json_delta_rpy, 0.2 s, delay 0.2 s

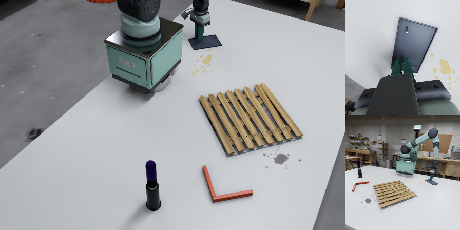R 48 373 38, 0 0 -100, 94 -34 0, 10. Camera 681 -920 958, -36 59 -72, 85 52 0

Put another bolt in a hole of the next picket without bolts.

{"arm": {"position": {"x": -0.9, "y": -2.8, "z": -9.1}, "rotation": {"roll": 0.2, "pitch": 0.1, "yaw": 0.6}}}
